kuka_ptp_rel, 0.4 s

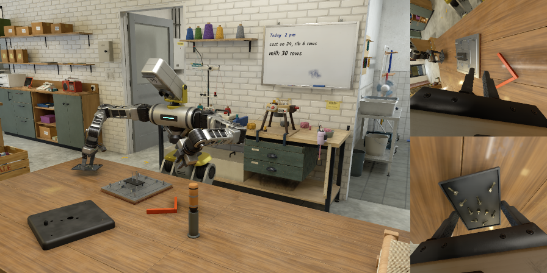R joints 77 85 -94 121 66 -80 106, 351 -414 52, 11 -23 -97, 91 41 1, 96. L joints 83 59 -74 71 129 -105 -4, 442 296 210, -30 -64 -71, 30 64 -71, 20. Torso joints 342. Base. Camera 1572 1087 666, -84 -49 -24, -50 86 0

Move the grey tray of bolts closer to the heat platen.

R: PTP_REL {A1 -3.38, A2 1.44, A3 -1.92, A4 2.46, A5 -3.77, A6 2.84, A7 3.28}
R: GRIP(85.6)
L: PTP_REL {A1 0.00, A2 0.13, A3 0.02, A4 0.19, A5 0.04, A6 0.05, A7 0.04}
